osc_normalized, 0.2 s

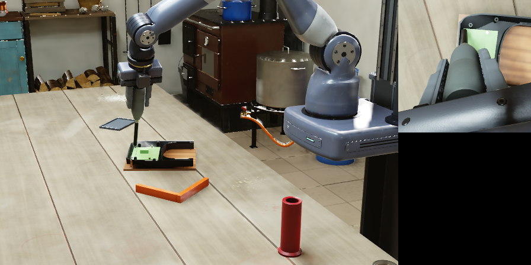R 567 -171 170, -1 -37 -93, -100 1 1, 37. Base. Camera 999 1424 604, -34 -89 -30, -93 36 -1

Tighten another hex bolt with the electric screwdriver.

[0.002, -0.001, -0.014, 0.000, 0.000, 0.000, 0.50, 0.000, 0.000, 0.000]
